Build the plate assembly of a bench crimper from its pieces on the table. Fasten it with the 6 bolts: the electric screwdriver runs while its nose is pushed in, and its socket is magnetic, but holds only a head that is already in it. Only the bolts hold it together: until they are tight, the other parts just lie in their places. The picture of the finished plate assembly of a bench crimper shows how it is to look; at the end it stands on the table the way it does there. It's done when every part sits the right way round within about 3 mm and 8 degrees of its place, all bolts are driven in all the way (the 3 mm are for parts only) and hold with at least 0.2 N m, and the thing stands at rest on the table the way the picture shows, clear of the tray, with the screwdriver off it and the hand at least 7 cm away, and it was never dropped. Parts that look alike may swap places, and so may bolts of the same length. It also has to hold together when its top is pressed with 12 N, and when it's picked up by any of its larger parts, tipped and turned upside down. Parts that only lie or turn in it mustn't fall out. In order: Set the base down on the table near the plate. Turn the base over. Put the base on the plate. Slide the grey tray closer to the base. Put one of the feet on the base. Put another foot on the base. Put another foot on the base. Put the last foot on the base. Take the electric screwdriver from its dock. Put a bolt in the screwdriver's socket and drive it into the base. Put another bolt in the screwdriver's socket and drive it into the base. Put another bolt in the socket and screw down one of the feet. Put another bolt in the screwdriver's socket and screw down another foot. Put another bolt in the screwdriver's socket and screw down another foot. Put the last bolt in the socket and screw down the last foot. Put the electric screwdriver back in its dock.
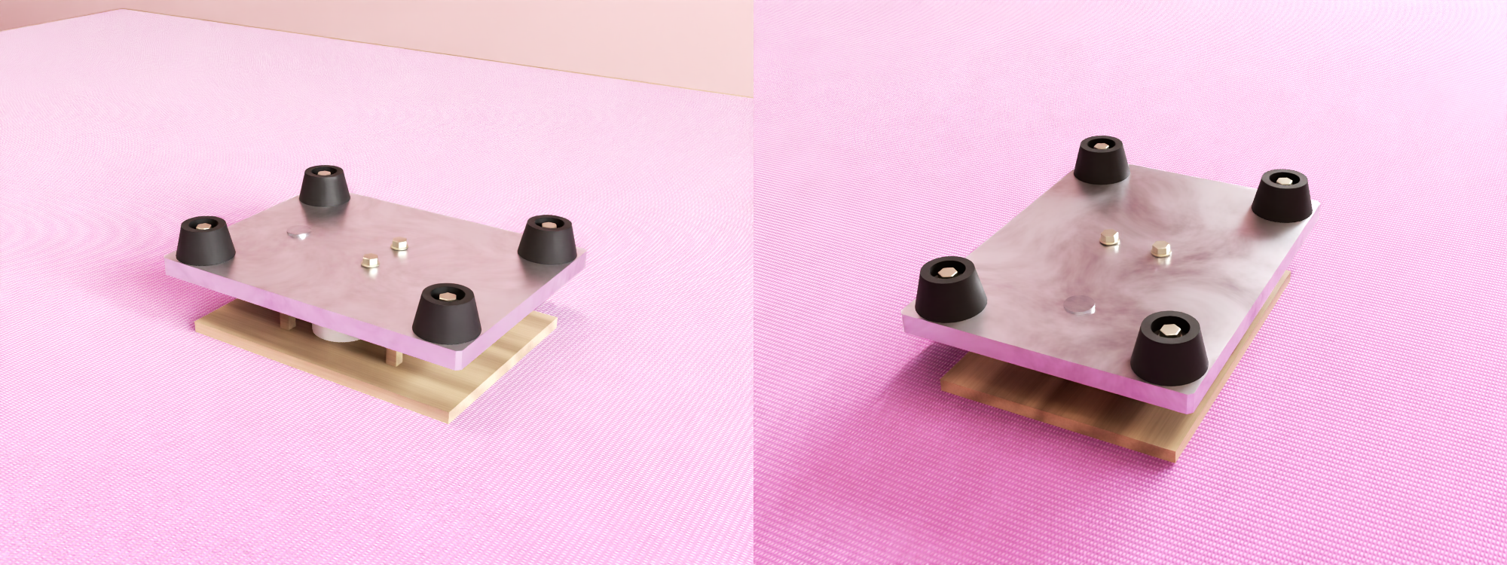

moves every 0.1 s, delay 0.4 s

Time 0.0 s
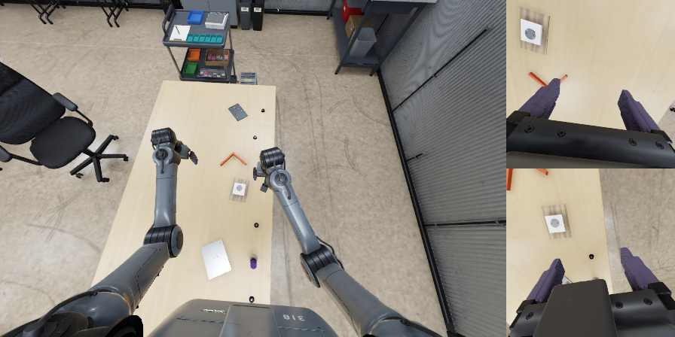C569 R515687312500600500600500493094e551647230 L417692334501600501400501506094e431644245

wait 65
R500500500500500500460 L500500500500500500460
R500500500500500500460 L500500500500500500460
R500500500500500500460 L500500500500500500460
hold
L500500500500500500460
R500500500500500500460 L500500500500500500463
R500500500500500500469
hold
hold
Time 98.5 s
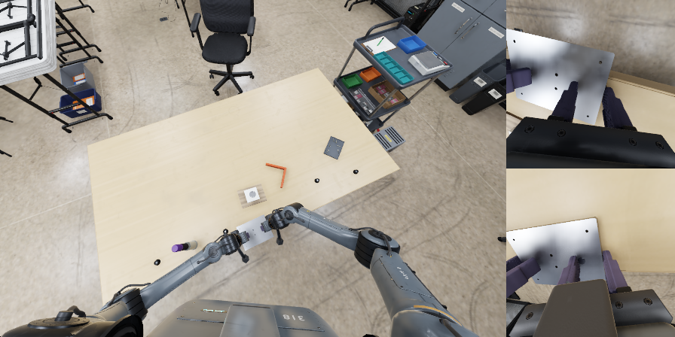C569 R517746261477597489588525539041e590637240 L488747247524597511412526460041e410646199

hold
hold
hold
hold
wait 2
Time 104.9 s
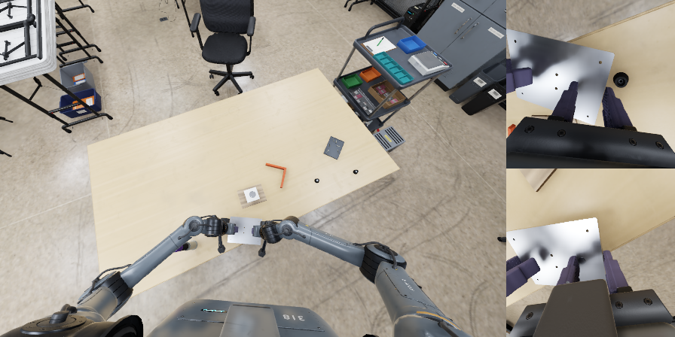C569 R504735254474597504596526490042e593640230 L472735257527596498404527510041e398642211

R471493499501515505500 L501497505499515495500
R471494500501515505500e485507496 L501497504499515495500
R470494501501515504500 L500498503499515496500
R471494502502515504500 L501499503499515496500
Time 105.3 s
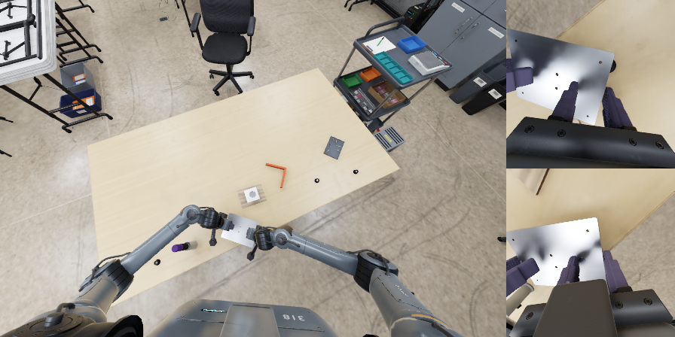C569 R498735252476597510591526468042e589643225 L467735261525597491409526531041e397641219

R471494502502515505500 L501499501498515496500
R471494503502515505500 L501499500498515497500
R471494504502515504500 L501499500498515497500
R471494505503515504500 L501499499497515497500
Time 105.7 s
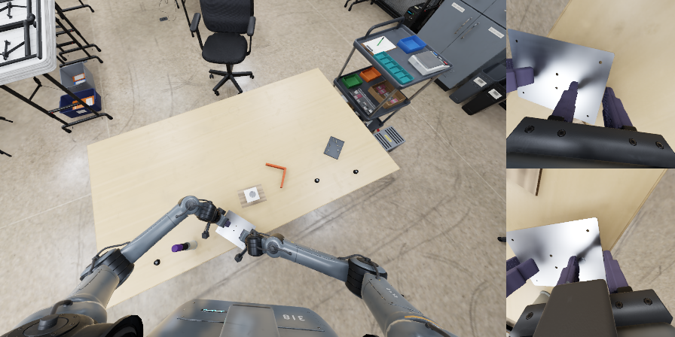C569 R490734249479597515582526448042e583646221 L463734266522597487418526551041e397640226

R471494506503515504500 L501499498497515497500
R474494507503514504500 L502499496497514496500
R478495508503511504500 L503500494497511497500
R483495509503507504500 L505500492497507497500
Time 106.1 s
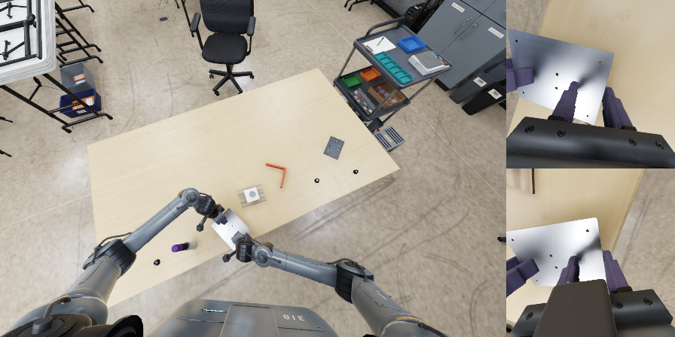C569 R482734247482597519568526431042e575649218 L459734269518597482432526568041e397638233

hold
L507501490497501497500
hold
hold
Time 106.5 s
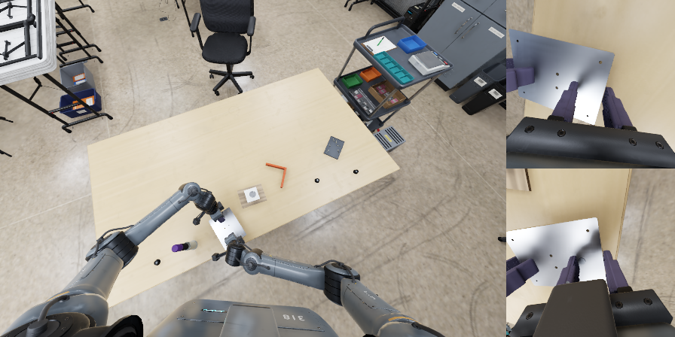C569 R475734246486596523554527420042e567650217 L456733272515597479445526580041e399637238

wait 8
B500501498
B501504493
B502508483
B504512473
B505517463
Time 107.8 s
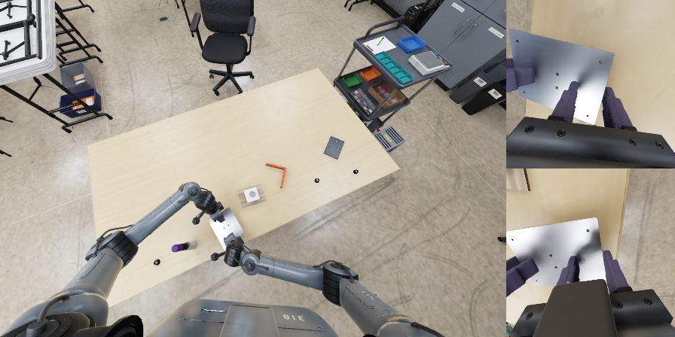C569 R475734246486596523554527420042e566650216 L456733272515597479446526580041e398637239

B506522454
B507525446
B509528439
B510531433
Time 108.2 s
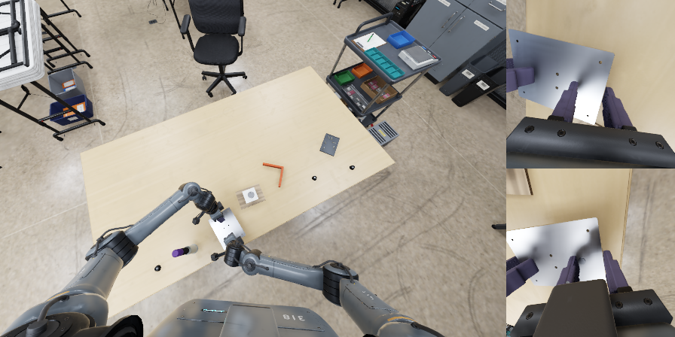C569 R475734246486596523554527420042e566650217 L456733272515597479446526580041e399637237

B510533428
B511534425
B511535423
B512536422
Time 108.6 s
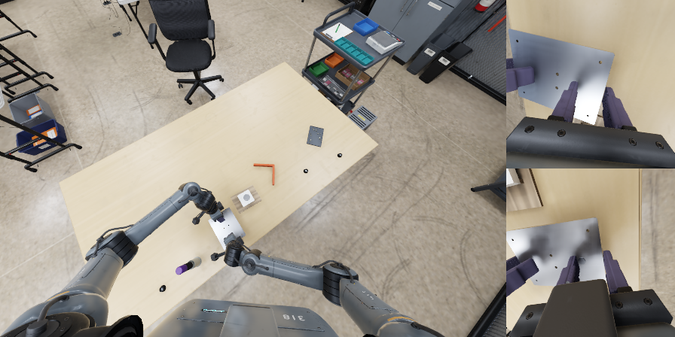C569 R475734246486596523554527420042e567650218 L456733272515597479446526580041e399637235

B512536422
B511535424
B510533427
B510531432
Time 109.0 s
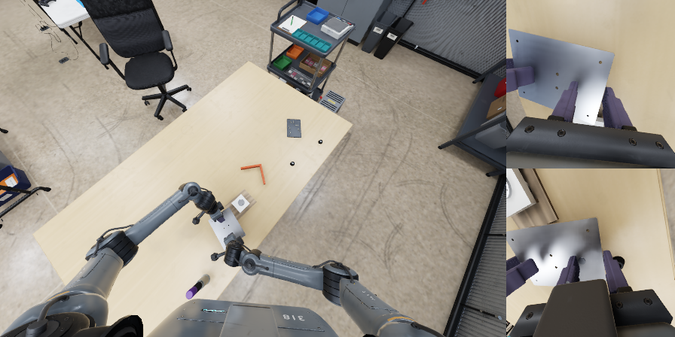C569 R475734246486596523554527420042e567650218 L456733272515597479446526580041e399637235

B509529437
B508526444
B507522451
B505518460
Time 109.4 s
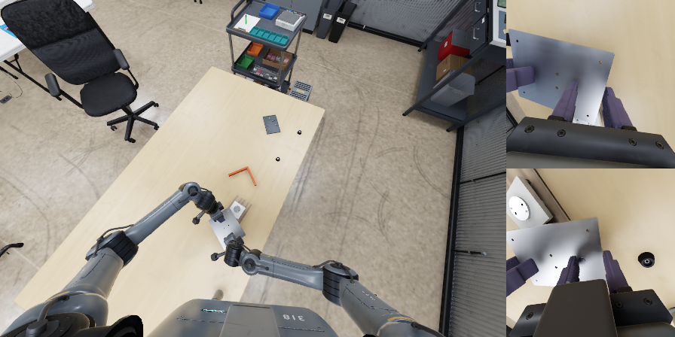C569 R475734246486596523554527420042e567650218 L456733272515597479446526580041e399637236

B504514469
B503510479
B501506489
hold
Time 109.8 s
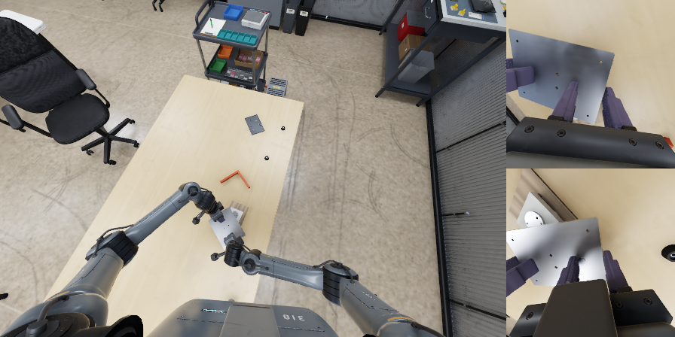C569 R474734246486596523554527420042e566650217 L456733272515597479446526580041e399637237

hold
hold
hold
hold
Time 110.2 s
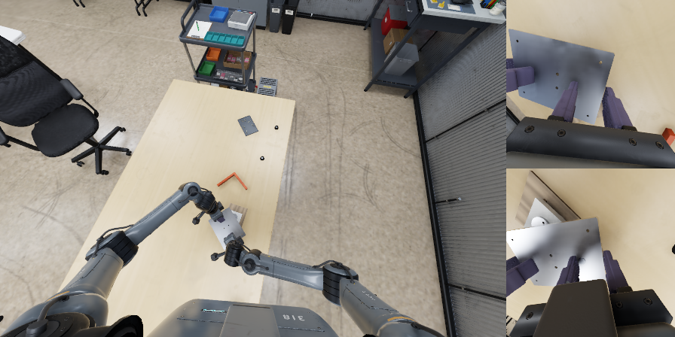C569 R474734246486596523554527420042e566650216 L456733272515597479446526580041e399637239

hold
hold
hold
hold
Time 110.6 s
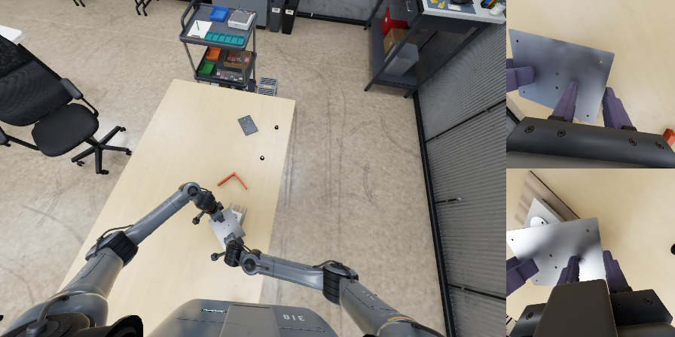C569 R475734246486596523554527420042e566650216 L456733272515597479446526580041e398637239

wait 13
B500501498
B502505488
B504512473
B506520458
B508526445
B510529436
B511531432
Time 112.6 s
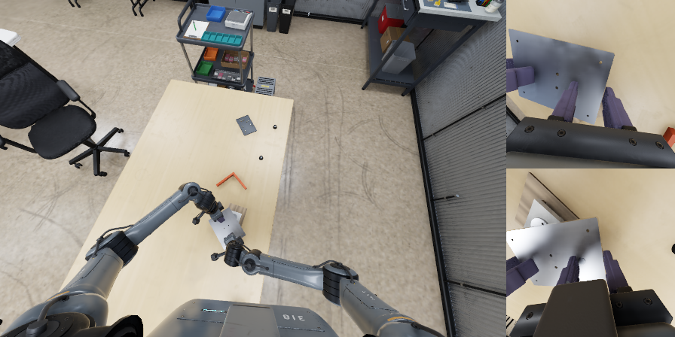C569 R475734246486596523554527420042e566650217 L456733272515597479446526580041e398637237

B511531432
B510529435
B509526443
B507521453
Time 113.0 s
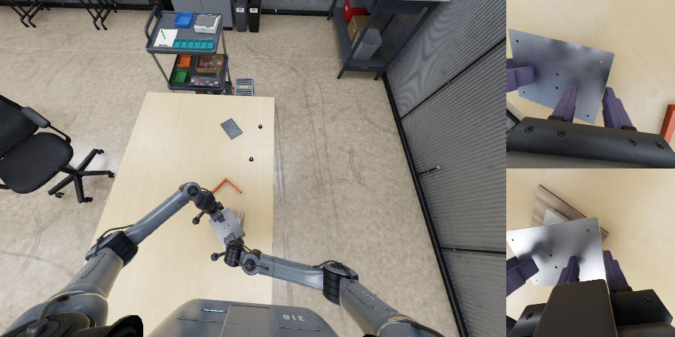C569 R474734246486596523554527420042e567650218 L456733272515597479446526580041e399637235

B505515467
B503508482
hold
hold
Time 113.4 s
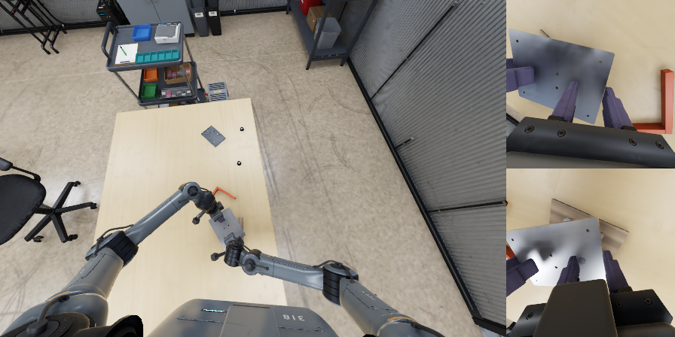C569 R475734246486596523554527420042e567650217 L456733272515597479446526580041e399637236

hold
hold
hold
hold
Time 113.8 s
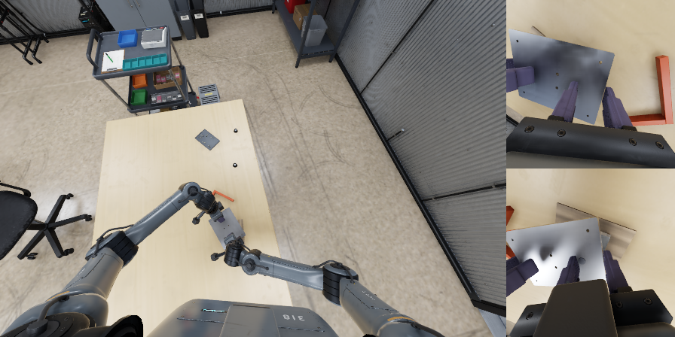C569 R475734246486596523554527420042e566650216 L456733272515597479446526580041e398637239

hold
hold
hold
hold
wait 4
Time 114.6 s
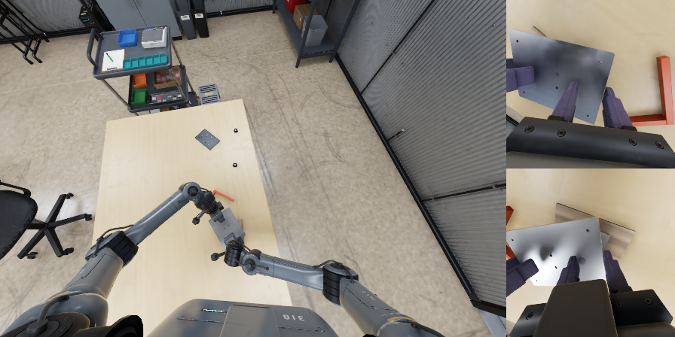C569 R475734246486596523554527420042e566650216 L456733272515597479446526580041e398637239

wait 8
B500501498
B502505488
B504511474
B506518459
B508524446
B509527437
B510529432
B511530431
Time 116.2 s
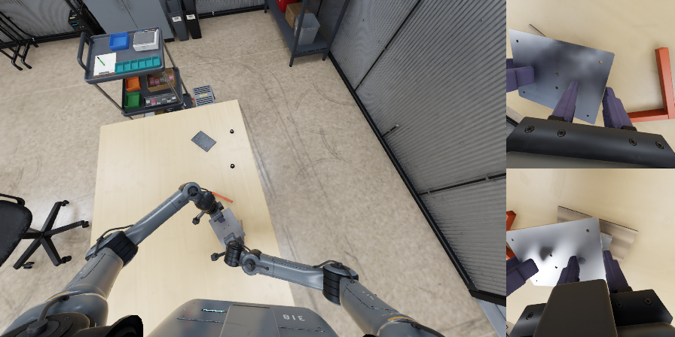C569 R475734246486596523554527420042e566650217 L456733272515597479446526580041e399637237

B511529433
B509526440
B508522449
B506517461
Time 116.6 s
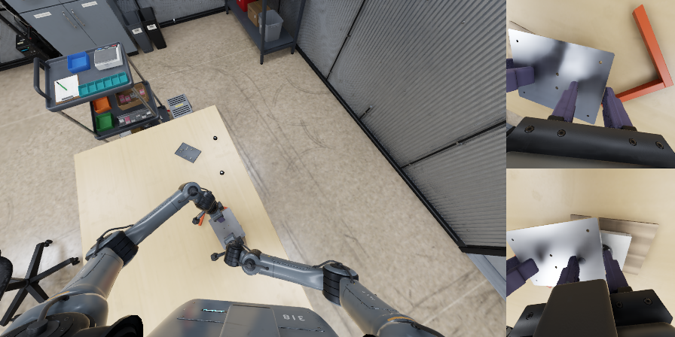C569 R475734246486596523554527420042e567650218 L456733272515597479446526580041e399637235

B504510475
B501504490
hold
hold
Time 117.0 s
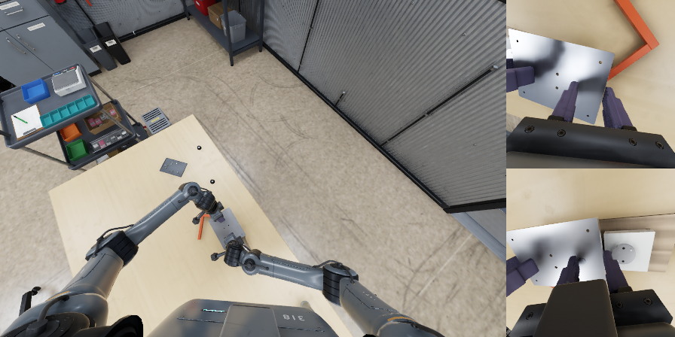C569 R474734246486596523554527420042e566650217 L456733272515597479446526580041e399637237

hold
hold
hold
hold
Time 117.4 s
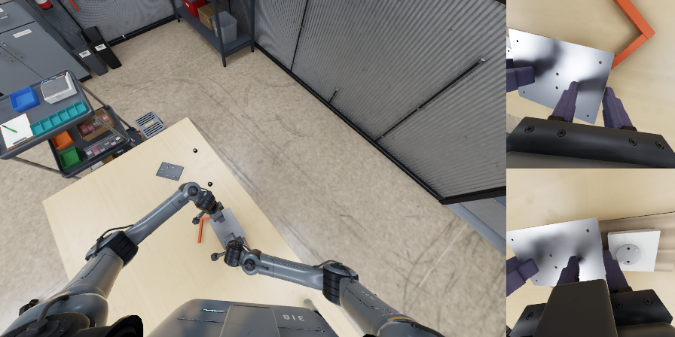C569 R475734246486596523554527420042e566650216 L456733272515597479446526580041e398637239

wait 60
R493495508503501503500 L509501487
R497496501502501502500 L512503480496501497500
R501497493 L516505473495501496500
R503498489502501502500 L519506469495501496500
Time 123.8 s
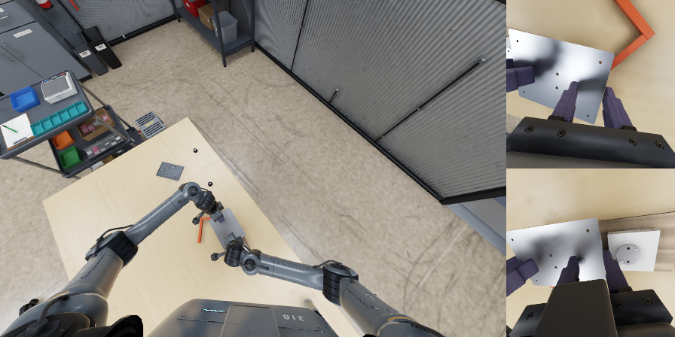C569 R475734246486596523554527420042e566650216 L456733272515597479446526580041e398637239

R503499490502501502500 L520505470495501496500
R501498492502501502500 L517504472495501496500
R499497496502501502500 L515503476
R497497502 L512502482
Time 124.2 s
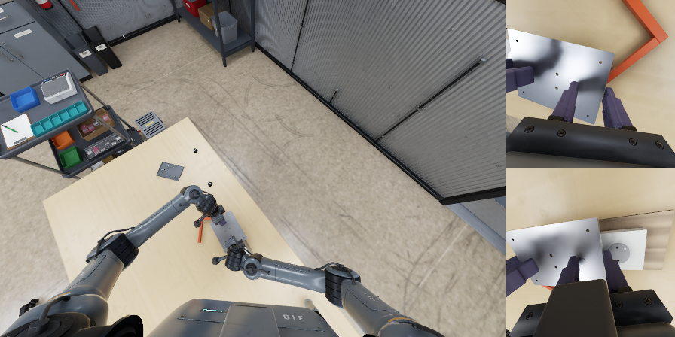C569 R477734241487597522553525419042e567650215 L459735267516596477447528580041e399638237

L509501487
hold
hold
hold
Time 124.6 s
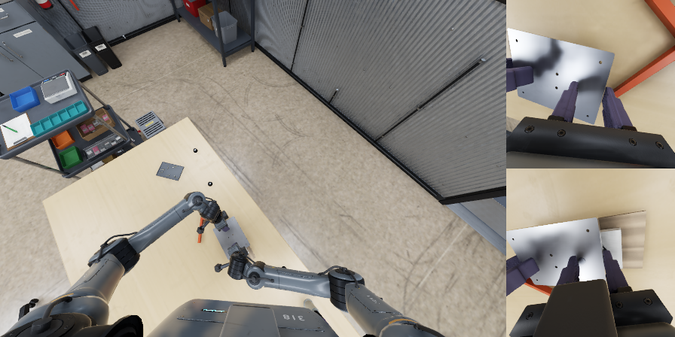C569 R481735234489597520553523418042e570650213 L463736260517596476448529580041e400639234

hold
hold
hold
hold
hold
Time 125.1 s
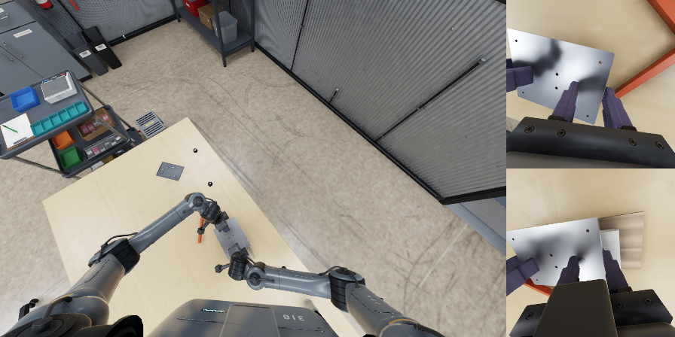C569 R481735234489597520553523418041e571650213 L463737260517596476448530580041e400639233

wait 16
R494496508 L509499487
R498496501 L513499481
R501497496e508498507 L516500475
R502497494 L518501473
R502497495 L517500474
R502497495 L518499474
R503497495503500504500 L518500473
R503497495 L518500473
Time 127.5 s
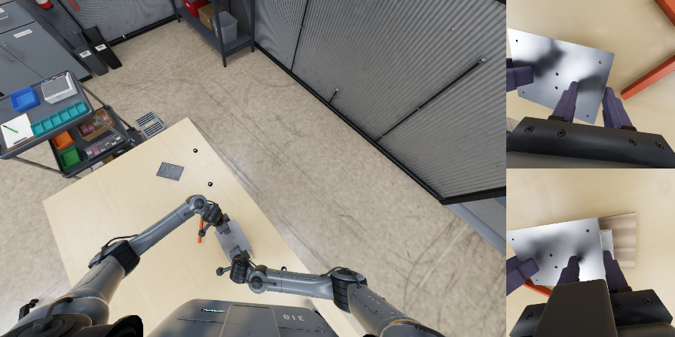C569 R483735230489597520553523418042e573650213 L465736257517596476448530580041e400640232

R502498497 L517500475
R500498498 L515500477
R499498502 L513501481497500497500
R496500506 L511502485
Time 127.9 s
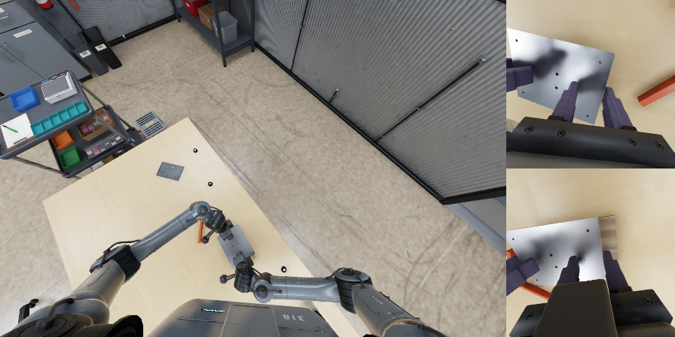C569 R487736224489597520553523418042e577649212 L469737250517596476448529580041e401641228

R493502509e497500508 L508503488
R492502511 L507504489
R492500511 L507504490497500498500
R493499510
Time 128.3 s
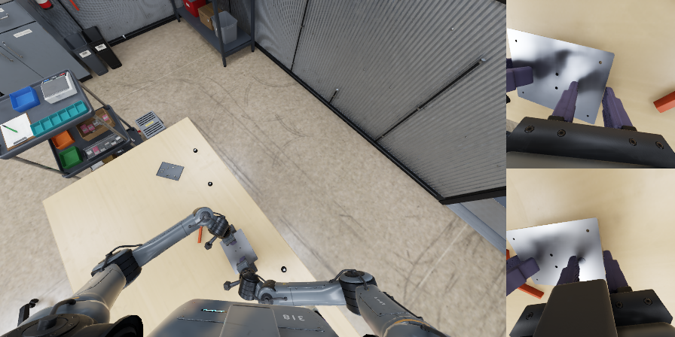C569 R491736218488597521553524418041e579649212 L473737245517596476448529580041e401642226

hold
hold
hold
hold
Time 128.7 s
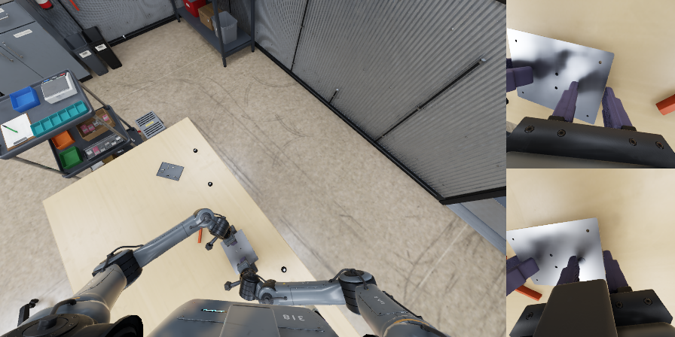C569 R491738218489597521553523418041e579649212 L473739245516596476448529581040e402643226

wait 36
L506502489
R495498507 L504501492
R497498504 L502501495
R499498501 L500500498
R501498498 L498499501
R502496496 L497497504
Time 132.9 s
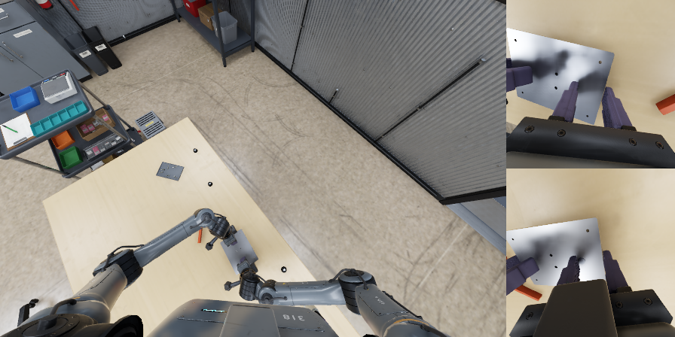C569 R491738218488597521553524418041e579649212 L473739245516596476448529581040e402643226

R503493494 L497493505
R502485497 L498485503
R501478499 L499478501
R501477500 L499478500
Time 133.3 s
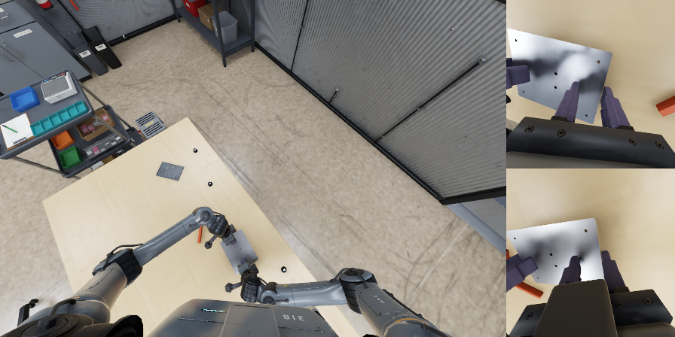C569 R491737217486596523552527419036e580648213 L472739245518595474449532580036e402642226

R501482500 L500482500
R500491500 L500491499
L500498500
hold
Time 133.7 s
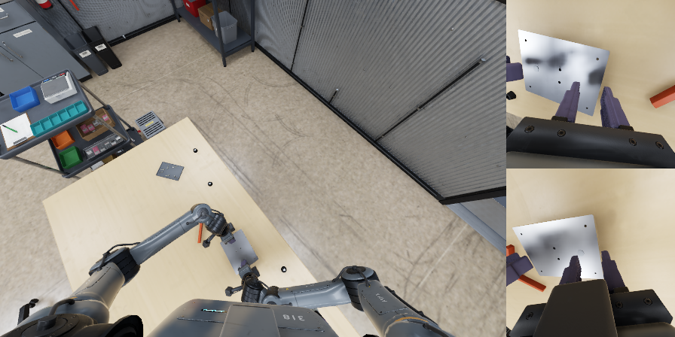C569 R492730216486596523552527419036e582648215 L472732246519595474449532580035e400641227

R500500500
hold
hold
hold
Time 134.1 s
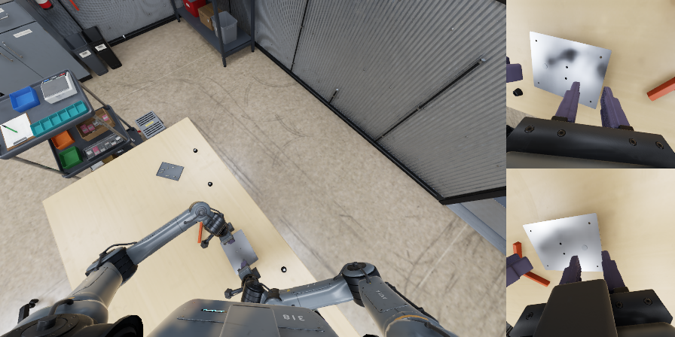C569 R492726216486596523552527419036e582647217 L471728246519595474449532580035e399641227

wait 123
R506499502500499499540e506497504 L500499500
R518498506499496498540 L500497500
R532497511498494497540 L500496501501500500500
R542496513497493496540 L500496501501500501500
R545495514496493496540e545481485 L500496500501500501500
R546494514496492496531 L500495501502500501500
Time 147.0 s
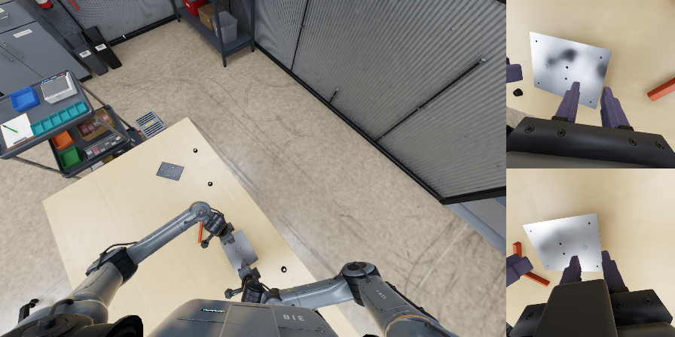C569 R493726216486596523553527419036e583647218 L471728246519595473449532580035e399641227

R545495514496492496500 L500494501
R545496514496492496500 L500494500501500501500e497498504
R547496514496492496500 L500493501502500501500
R548495512496491496500e524480484 L500493502502500501500e496496508
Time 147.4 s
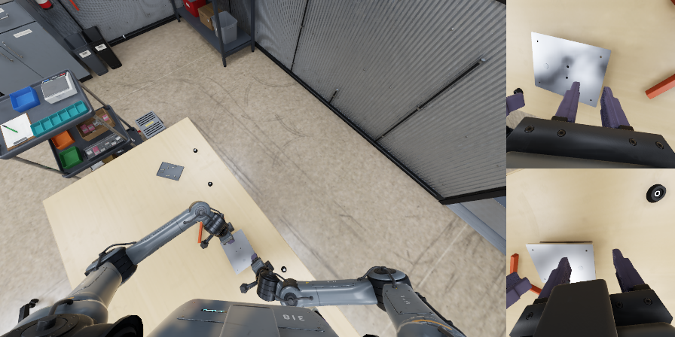C569 R510724221489598517562520424077e600640214 L471726247518595475449531580035e398640227

R547495509497491497500 L500492500502500501500
R547494510497491497500 L500492501502500501500e496496508
R547493508497490497500 L500492500502500502500
R547494506497490498500 L499491501e498496509
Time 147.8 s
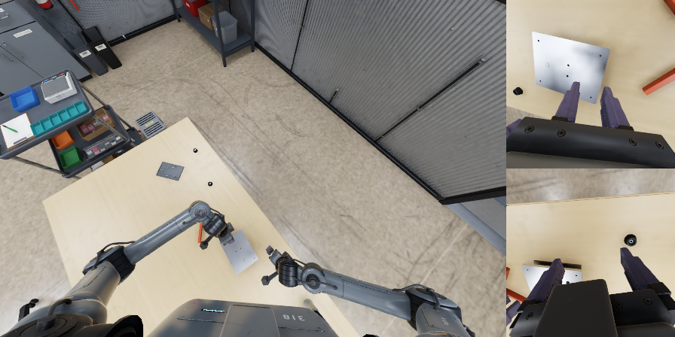C569 R530722228494599511572512431094e614631203 L471723247516596478448528581035e397640228

R547494504497489498500 L500491500502500501500e497494510
R547495504498489498500 L499492500502500501500
R547495502498489499500 L499492500502500502500e498496509
R548495498498489499500 L500491500502500502500
